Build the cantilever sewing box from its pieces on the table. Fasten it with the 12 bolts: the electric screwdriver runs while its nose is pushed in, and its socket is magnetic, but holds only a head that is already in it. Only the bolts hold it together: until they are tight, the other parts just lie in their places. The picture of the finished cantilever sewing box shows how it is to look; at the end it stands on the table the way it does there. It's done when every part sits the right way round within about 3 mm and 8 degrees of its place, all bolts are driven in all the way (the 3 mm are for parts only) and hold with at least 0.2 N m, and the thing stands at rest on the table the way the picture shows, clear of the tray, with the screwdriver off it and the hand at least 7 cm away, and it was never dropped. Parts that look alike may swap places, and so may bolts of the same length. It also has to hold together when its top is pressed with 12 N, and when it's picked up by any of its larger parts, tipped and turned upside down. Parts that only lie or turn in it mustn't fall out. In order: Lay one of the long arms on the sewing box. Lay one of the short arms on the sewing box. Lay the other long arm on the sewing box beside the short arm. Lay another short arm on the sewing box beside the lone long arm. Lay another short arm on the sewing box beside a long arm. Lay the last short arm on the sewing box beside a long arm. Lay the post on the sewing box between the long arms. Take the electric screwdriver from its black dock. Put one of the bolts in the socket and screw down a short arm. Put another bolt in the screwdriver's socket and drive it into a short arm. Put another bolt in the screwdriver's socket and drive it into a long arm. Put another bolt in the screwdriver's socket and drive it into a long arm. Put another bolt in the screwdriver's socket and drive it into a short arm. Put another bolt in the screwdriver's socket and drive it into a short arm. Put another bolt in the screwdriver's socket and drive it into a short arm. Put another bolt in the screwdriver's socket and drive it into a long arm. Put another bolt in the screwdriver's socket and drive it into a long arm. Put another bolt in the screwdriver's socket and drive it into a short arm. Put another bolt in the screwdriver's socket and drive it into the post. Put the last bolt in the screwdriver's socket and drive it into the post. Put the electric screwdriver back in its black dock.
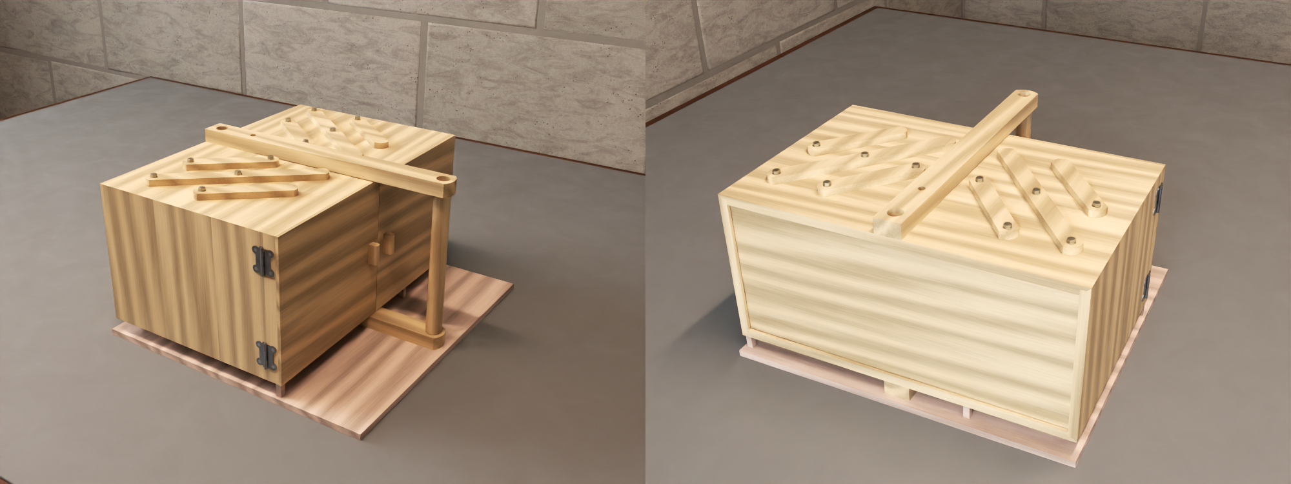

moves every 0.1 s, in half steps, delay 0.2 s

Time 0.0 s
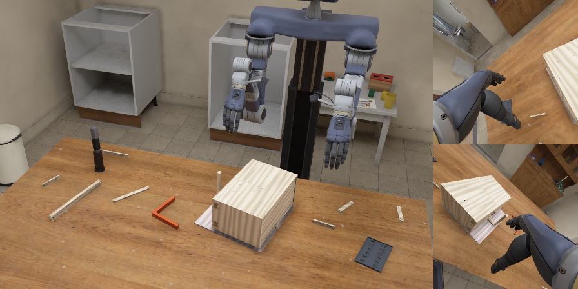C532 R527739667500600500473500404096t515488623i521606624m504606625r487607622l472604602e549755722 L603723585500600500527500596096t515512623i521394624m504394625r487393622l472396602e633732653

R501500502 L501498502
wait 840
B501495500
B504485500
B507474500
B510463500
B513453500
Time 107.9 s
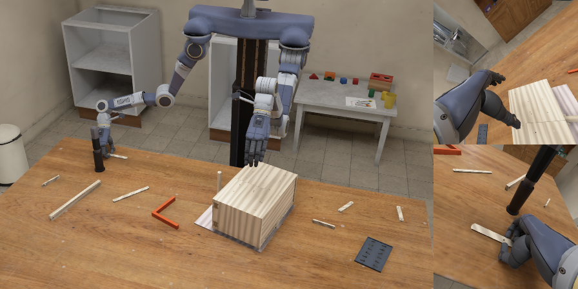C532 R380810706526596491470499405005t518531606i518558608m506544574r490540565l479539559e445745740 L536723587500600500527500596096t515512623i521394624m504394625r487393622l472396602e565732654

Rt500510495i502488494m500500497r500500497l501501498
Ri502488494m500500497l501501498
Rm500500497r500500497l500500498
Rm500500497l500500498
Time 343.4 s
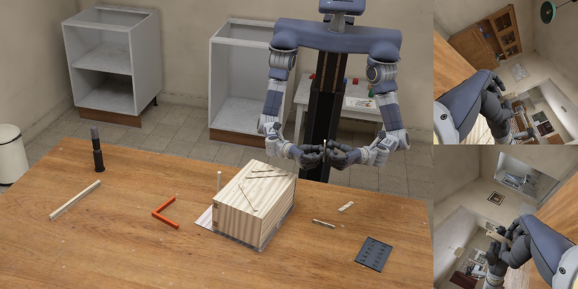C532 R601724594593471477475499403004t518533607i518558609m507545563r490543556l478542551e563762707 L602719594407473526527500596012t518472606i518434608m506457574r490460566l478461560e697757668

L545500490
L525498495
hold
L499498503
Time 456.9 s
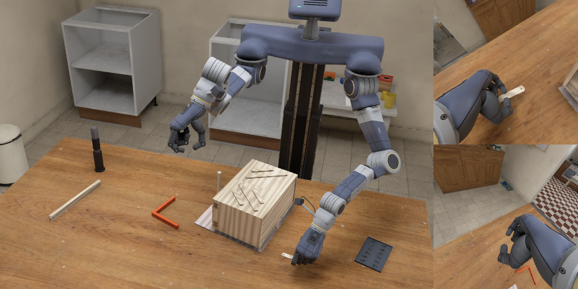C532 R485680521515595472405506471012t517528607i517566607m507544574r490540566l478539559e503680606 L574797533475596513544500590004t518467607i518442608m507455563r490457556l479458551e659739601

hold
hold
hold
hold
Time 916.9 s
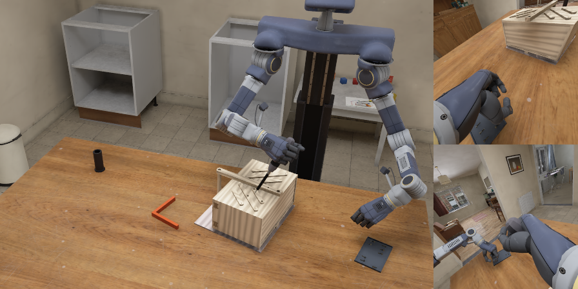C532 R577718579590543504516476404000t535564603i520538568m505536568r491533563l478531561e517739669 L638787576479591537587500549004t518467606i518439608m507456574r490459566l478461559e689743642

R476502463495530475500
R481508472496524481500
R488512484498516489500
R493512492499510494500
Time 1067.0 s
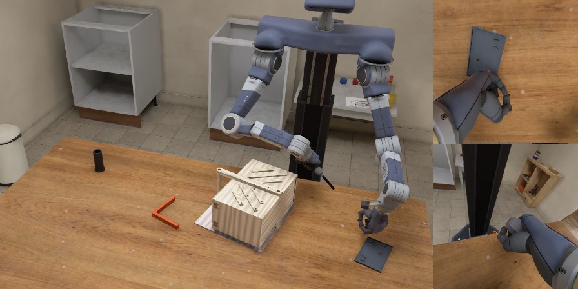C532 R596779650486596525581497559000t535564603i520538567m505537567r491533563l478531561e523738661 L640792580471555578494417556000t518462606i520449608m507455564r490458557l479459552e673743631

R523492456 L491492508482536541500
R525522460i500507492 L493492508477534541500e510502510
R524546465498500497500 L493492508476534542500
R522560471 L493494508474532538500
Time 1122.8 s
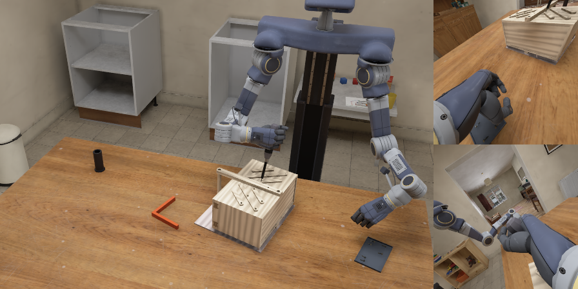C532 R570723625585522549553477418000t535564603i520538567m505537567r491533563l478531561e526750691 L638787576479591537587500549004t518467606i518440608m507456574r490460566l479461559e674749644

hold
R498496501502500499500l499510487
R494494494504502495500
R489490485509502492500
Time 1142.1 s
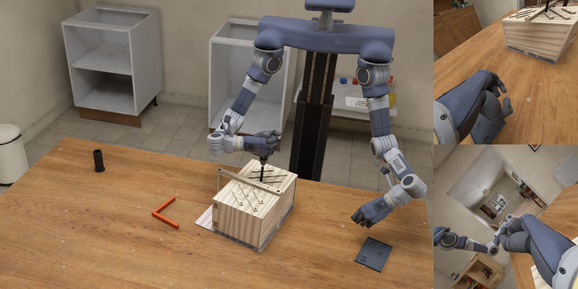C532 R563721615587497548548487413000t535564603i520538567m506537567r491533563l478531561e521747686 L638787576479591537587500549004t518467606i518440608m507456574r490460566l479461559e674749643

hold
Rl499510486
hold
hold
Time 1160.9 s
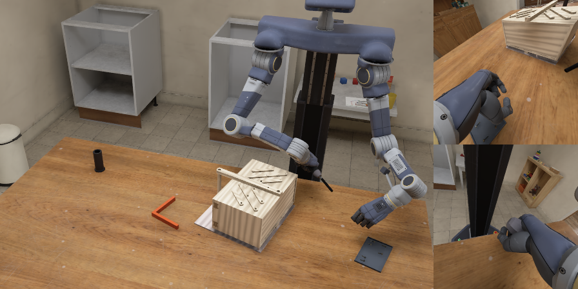C532 R595786653486596526581496559000t535564603i520538567m505537567r491533563l478531561e526744670 L638787576479591537587500549004t518467606i518440608m507456574r490460566l479461559e674749644

Rm500507493
hold
Rm499507493
hold
hold
Ri501507492
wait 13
Ri500507492
hold
L499498503502500499500
L499500503505496497500
L500502504509492492500t500501500i500498499
L501506506515486489500
L501508509524480486500i500499500
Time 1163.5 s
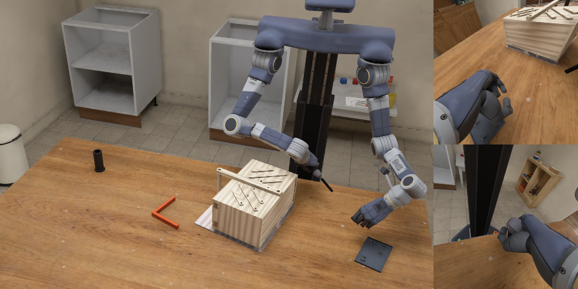C532 R595786653486596526581496559000t535564603i520538567m505537567r491533563l478531561e526744670 L638787576481590540585496552004t518467606i518439608m507456574r490460566l479461559e674749643

Rl499510486 L502510511530472480500
L503508510534466475500
Ri501506492m500507492 L503508510534464475500
L503506510533462474500
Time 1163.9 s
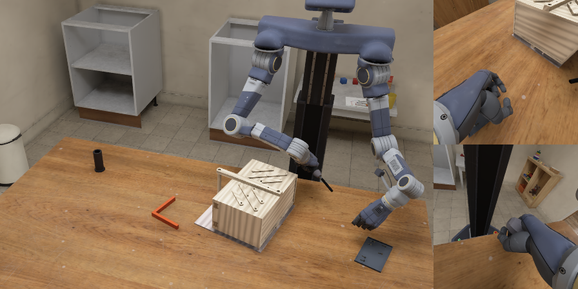C532 R595786653486596526581496559000t535564603i520538567m505537567r491533563l478531561e526744670 L639789578483583553574475563006t518468606i518438608m507456574r490460566l479461559e674748642

L505504509531460470500
L505502504529460470500
L506500503525460472500
L505498501522458471500
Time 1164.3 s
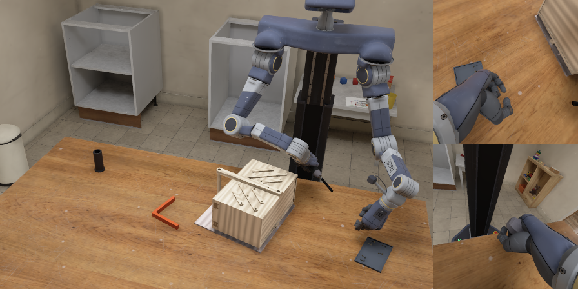C532 R595786653486596526581496559000t535564603i520538567m505537567r491533563l478531561e526744670 L640790580481571567545445571006t518468606i518438608m507456574r490460566l479461559e673748640

L507498500521456469500e502494487
L509498499519456468500
Rm500507493 L508498498516456468500
L509496495512454465500
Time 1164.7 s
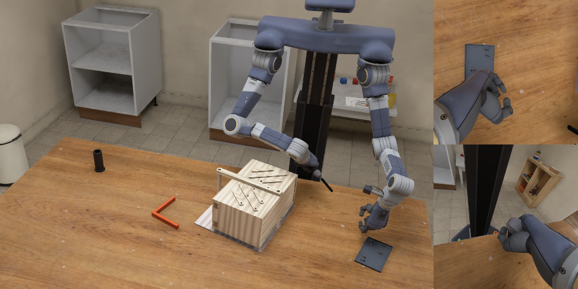C532 R595786653486596526581496559000t535564603i520538567m505537567r491533563l478531561e526744670 L642790580472564572501426567006t518468606i518438608m507456574r490460566l479461559e672747637

R498498501 L510496494508454465500
L511496496506454466500
L515498494504454467500
R501498502r499510491 L516500491502454467500
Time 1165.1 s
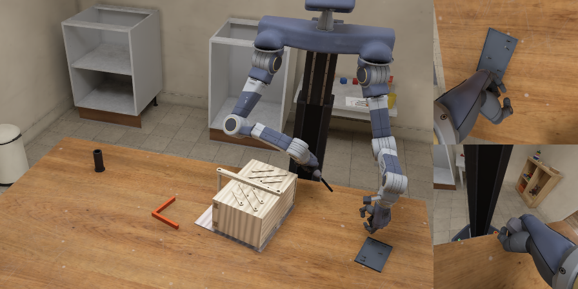C532 R595786653486596526581496559000t535564603i520538567m506537567r491533563l478531561e526744670 L644790579464567565460426554006t518468606i518438608m507456574r490460566l479461559e671746635

L515500489499454466500
L516500488496454465500
L518500487493454465500
L518500487489454465500
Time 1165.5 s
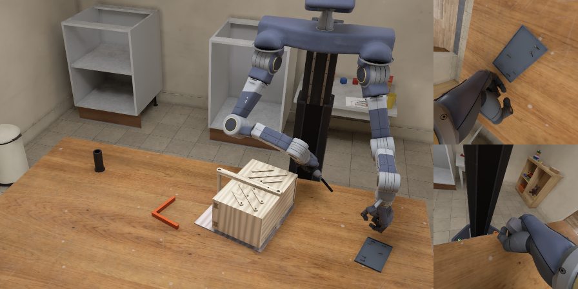C532 R595786653486596526581496559000t535564603i520538567m506537567r491533563l478531561e526744670 L647790576462576553430439537006t518468606i518438608m507456574r490460566l479461559e669746634

Rl500511486 L520502486487456466500e495496491
L520502486485456467500
L521504485480456465500
L521506485476458467500
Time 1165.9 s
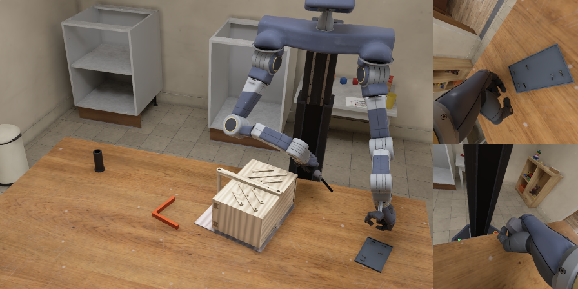C532 R595786653486596526581496559000t535564603i520538567m506537567r491533563l478531561e526744670 L651791571468589533408463512006t518468606i518438608m507456574r490460566l479461559e667745632

L521506485475458468500
Rl499510486 L520508483474458467500
L519510484472460468500
L517508485472466472500
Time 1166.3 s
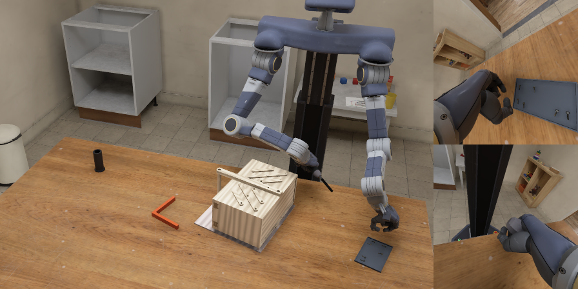C532 R595786653486596526581496559000t535564603i520538567m506537567r491533563l478531561e526744670 L658794566488599505403490480006t518468606i518438608m507456574r490460566l479461559e664745631

L515506489475474477500
Rr499510490 L509506492481480483500
L505504497487486489500
L503500498
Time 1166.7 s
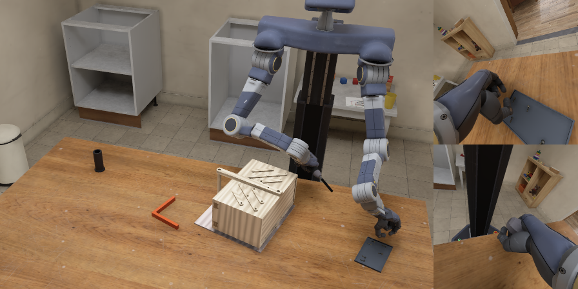C532 R595786653486596526581496559000t535564603i520538567m506537567r491533563l478531561e526744670 L661795562506599488408501462006t518468606i518438608m507456574r490460566l479461559e662745631

L501500502499498498500
hold
Rr498510490
hold
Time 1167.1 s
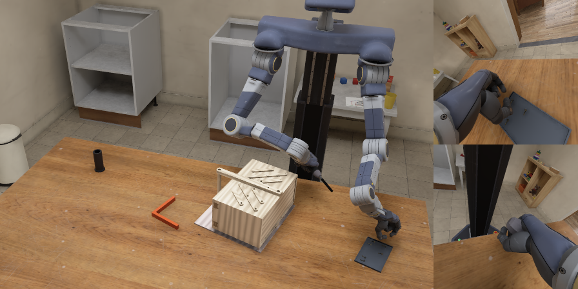C532 R595786653486596526581496559000t535564603i520538567m506537567r491533563l478531561e526744670 L662796562510598484410502457006t518468606i518438608m507456574r490460566l479461559e661745630

hold
hold
hold
Rr499510490
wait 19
Ri501507492
hold
hold
hold
hold
hold
hold
hold
hold
hold
hold
Rm499507493
hold
hold
Rr499510491
hold
hold
Ri500507492 L499504503t500499500i500501500
Rm500507493 L499516503497502499500t500496498i500504498m500500499r500499498l500500499
L499530503497504499500t501492497i501507497m500500497r500500497l501500497
L499540503500506500500t500500501i500500501m500500501r500500501l501500500
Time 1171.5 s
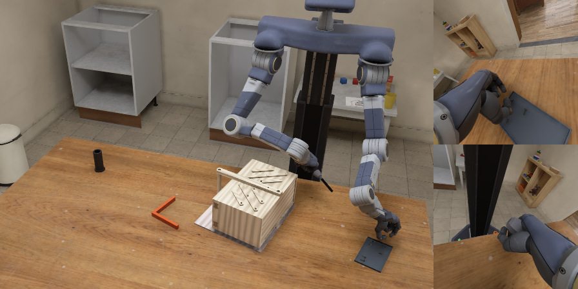C532 R595786653486596526581496559000t535564603i520538567m505537567r491533563l478531561e526744670 L662798562510598484409502458004t518466606i518439607m507456574r490460566l479461559e660745630

Rr499510490 L499540503500506500500r500500502l500500501
L499530503i499497502
Rm500507493 L499518503
Ri501507492 L498510501t500501500
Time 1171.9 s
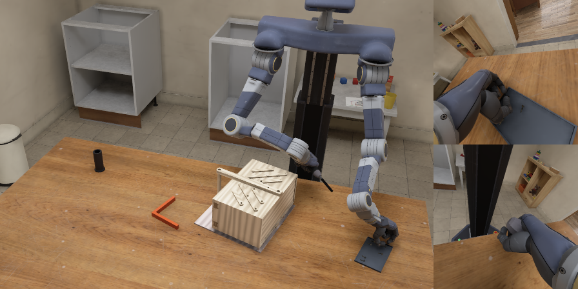C532 R595786653486596526581496559000t535564603i520538567m505537567r491533563l478531561e526744670 L662806562510598483408502461002t518466606i518440608m507456574r490460566l479461559e660745631

L496504500
L495500499
L494500497
L493500495
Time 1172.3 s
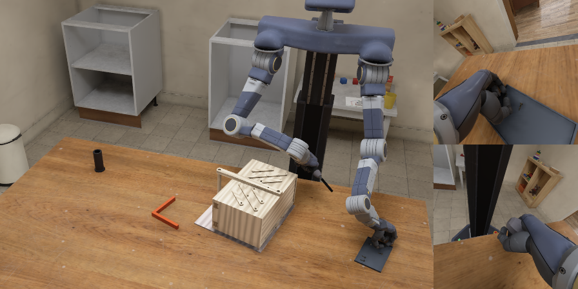C532 R595786653486596526581496559000t535564603i520538567m505537567r491533563l478531561e526744670 L661808561510598483408502461004t518467607i518440608m507456574r490460566l479461559e659745630

L493498495
L494492497
L496484500t500501500i500498500e506496494
L499472505500502500500
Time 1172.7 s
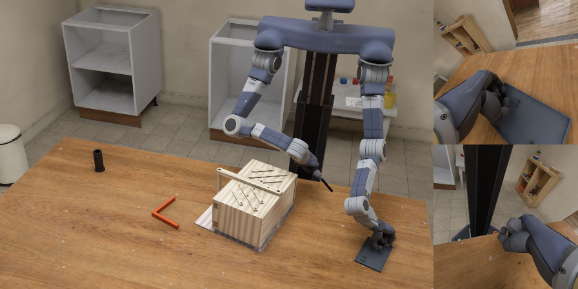C532 R595786653486596526581496559000t535564603i520538567m505537567r491533563l478531561e526744670 L659808560510598483408502461004t518467607i518440608m507456574r490460566l479461559e658744629

L501460509501504497500t500501500
L503452512501508495500
L500458512501508495500
L501478509
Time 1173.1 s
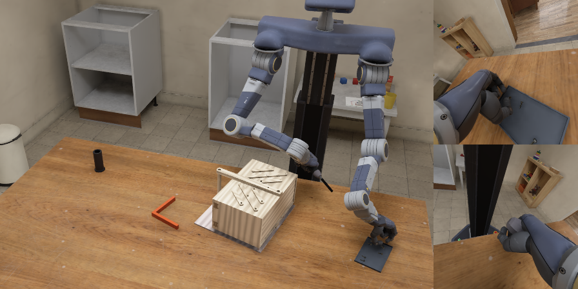C532 R595786653486596526581496559000t535564603i520538567m505537567r491533563l478531561e526744670 L659801561510598483407504463006t518468607i518438608m507456574r490460566l479461559e659744630

hold
Rm501507493
hold
hold
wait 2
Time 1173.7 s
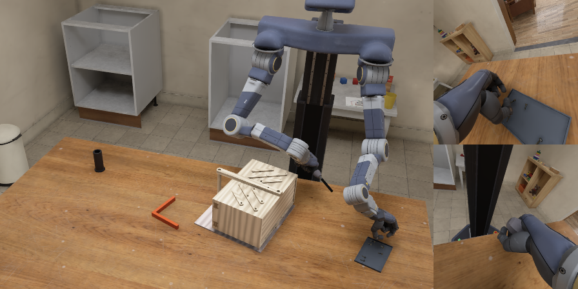C532 R595786653486596526581496559000t535564603i520538567m505537567r491533563l478531561e526744670 L659797562512598483406505466006t518468607i518438608m507456574r490460566l479461559e661745631

Rm499507492
hold
hold
hold
Ri501507492
Rm500507493
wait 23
Rr498510490
hold
hold
hold
hold
Rr499510490
hold
hold
hold
hold
hold
hold
hold
hold
hold
hold
hold
Li500501500
L499506503t500499500
L499514503500498500500
L499526503502496499500
Rr499510490 L498536501500496500500
L497534502500496500500
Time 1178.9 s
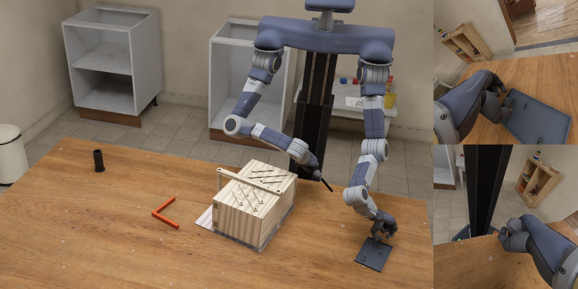C532 R595786653486596526581496559000t535564603i520538567m505537567r491533563l478531561e526744670 L659800562512598484407506465005t518467607i518439608m507456574r490460566l479461559e660745631

L499528503
L501520502
L499512503
L499508503
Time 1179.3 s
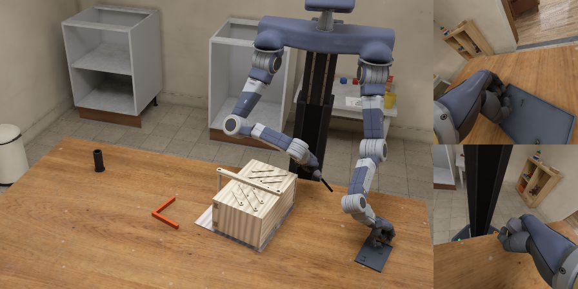C532 R595786653486596526581496559000t535564603i520538567m505537567r491533563l478531561e526744670 L659807562513598485408506463004t518467607i518439608m507456574r490460566l479461559e658744629

L501508502
L501506502
Li500501500
L502506503
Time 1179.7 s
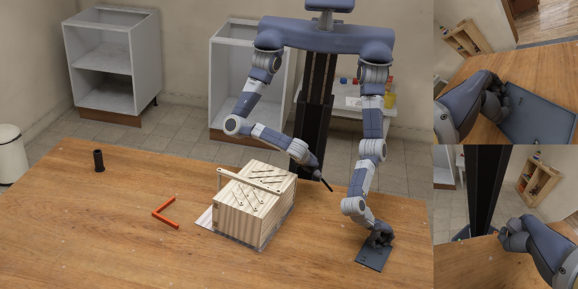C532 R595786653486596526581496559000t535564603i520538567m505537567r491533563l478531561e526744670 L659809562513598484407506463004t517466606i518439608m507456574r490460566l479461559e657744629

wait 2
Lt500501502
hold
Lt501502502
hold
Li500500499
hold
L502504503t500498502i500504500
Lt500496501
Li501504501
L502498503i501505500
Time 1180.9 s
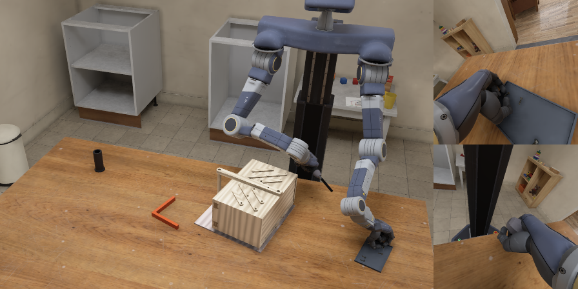C532 R595786653486596526581496559000t535564603i520538567m505537567r491533563l478531561e526744670 L659809562513598484407506463002t518465606i518440607m507456574r490460566l479461559e657744629

hold
Lt499498500i500505499
L502504503t500497500i500503500
Lt500497500
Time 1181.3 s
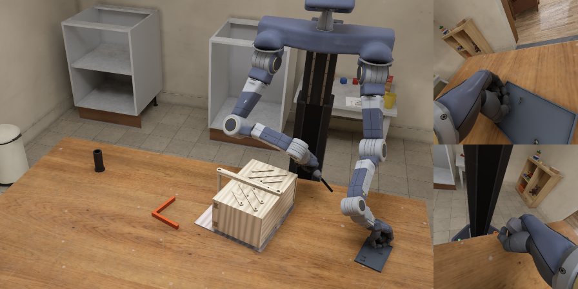C532 R595786653486596526581496559000t535564603i520538567m505537567r491533563l478531561e526744670 L659809562513598484407506463000t518462606i519446608m507456574r490460566l479461559e657744629

Lt500500499i500502499m500500499r500500499
Lt500498498i501504497m500500497r500500497l500500498
Ll501500497
Li501504498m500500497r500500497
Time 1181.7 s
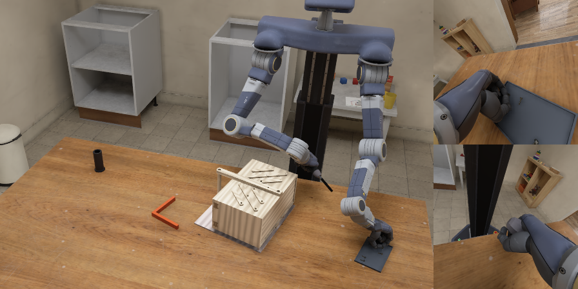C532 R595786653486596526581496559000t535564603i520538567m505537567r491533563l478531561e526744670 L659809562513598484407506463000t518461606i519448608m507456574r490460566l479461559e657744629

Lm500500497r500500497l501499497
Lm500500497r500500497
Lm500500497r500500497l500500498
Lm500500497r500500497l500500498
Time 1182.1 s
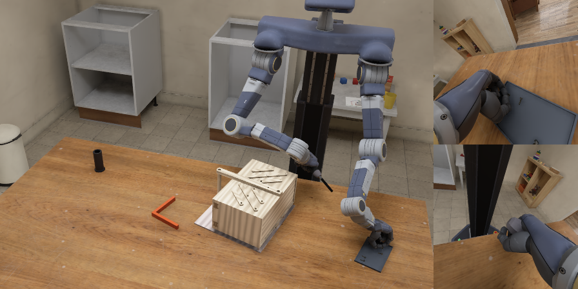C532 R595786653486596526581496559000t535564603i520538567m505537567r491533563l478531561e526744670 L659809562513598484407506463000t518461605i520449608m507456570r490460562l479461556e657744629

Lm500500497r500499498
Lm500500497l500499499
Lm500499498r499499499l500499499
Lr499499499
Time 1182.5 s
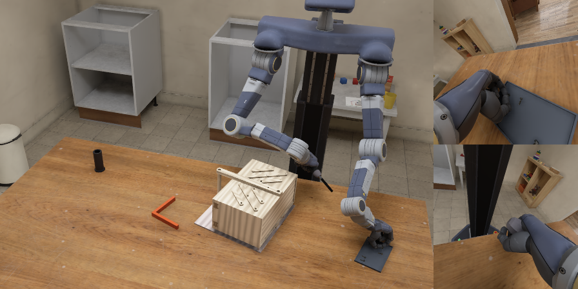C532 R595786653486596526581496559000t535564603i520538567m505537567r491533563l478531561e526744670 L659809562513598484407506463000t518461605i520449608m507456566r490459559l479460553e657744629

hold
Lr500499499
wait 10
Lt501497500
hold
hold
Li500504497
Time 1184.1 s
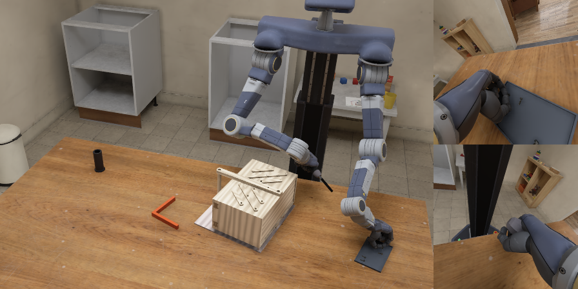C532 R595786653486596526581496559000t535564603i520538567m505537567r491533563l478531561e526744670 L659809562513598484407506463000t518461606i520449608m507455564r490458557l479459552e657744629

Ri500507492
Li501504497
hold
Rm499507493
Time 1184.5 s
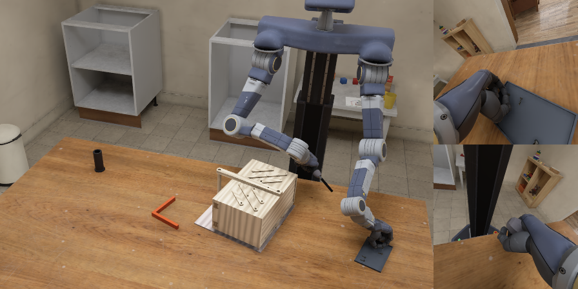C532 R595786653486596526581496559000t535564603i520538567m505537567r491533563l478531561e526744670 L659809562513598484407506463000t518461606i519448608m507455564r490458557l479459552e657744629

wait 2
Ri501507492
hold
L499500503
Rm500507493 L499494503501500502500
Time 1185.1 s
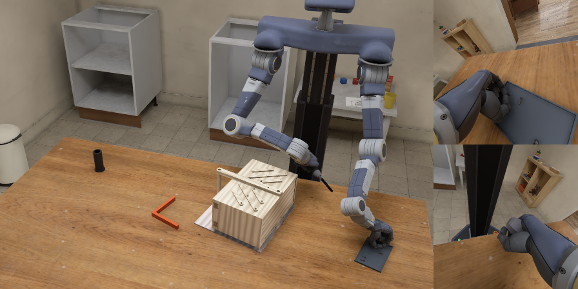C532 R595786653486596526581496559000t535564603i520538567m505537567r491533563l478531561e526744670 L659809562513598484407506463000t518461606i520448608m507455564r490458557l479459552e657744629

L500486504505502504500
L498480508508508507500
L494476510514514513500
L489476513523520519500
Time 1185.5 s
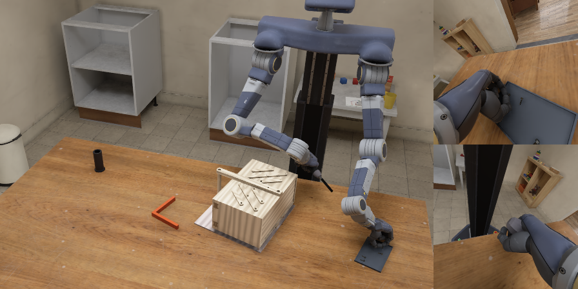C532 R595786653486596526581496559000t535564603i520538567m505537567r491533563l478531561e526744670 L659807562510599487407505464000t518461606i520448608m507455564r490458557l479459552e658745630

Rm500507493 L487478517530526524500
L485480518533532529500
L482482520532536535500t500498499e520494495
L480482521530538536500
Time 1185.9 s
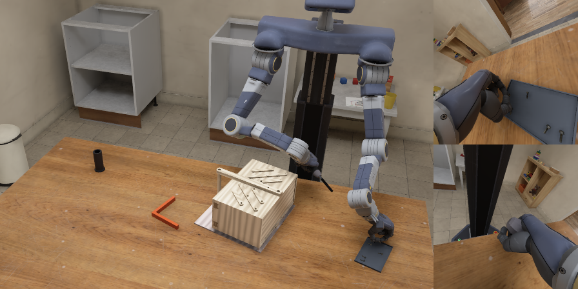C532 R595786653486596526581496559000t535564603i520538567m505537567r491533563l478531561e526744670 L656803566497600502402497478000t518461606i520448608m507455564r490458557l479459552e661745631

L480482521527538535500
L477484520524540537500
L476484519522542538500
Ri501507492 L477484516518542538500
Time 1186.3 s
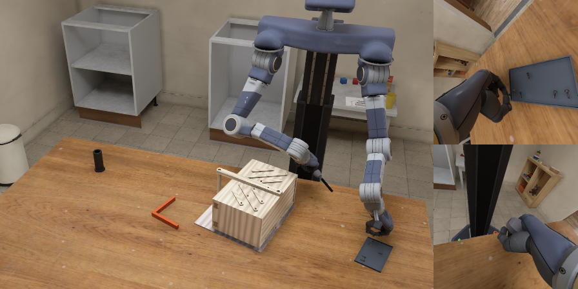C532 R595786653486596526581496559000t535564603i520538567m505537567r491533563l478531561e526744670 L651799571475592529404473503000t518461606i520448608m507455564r490458557l479459552e664744631

L479486515516540539500
L480488514513542539500
L482490513509542539500
L482490513507542540500
